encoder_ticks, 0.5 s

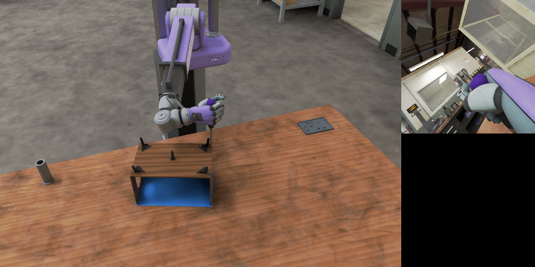R joints 23 76 132 103 -98 -21, 634 -13 354, -33 94 11, 92 29 27, 0, tips 36 65 102, 19 31 74, 6 29 74, -8 26 70, -20 27 70. Torso joints 695. Base. Camera 1567 -364 1031, -74 20 -64, 29 96 -3
2307,2915,132,3220,935,1807,0,36,65,102,19,31,74,6,29,74,-8,26,70,-20,27,70,695,0,0,2048

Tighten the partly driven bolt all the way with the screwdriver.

2307,2908,134,3226,935,1810,0,34,71,99,20,30,61,6,29,73,-9,29,54,-17,27,53,695,0,0,2048
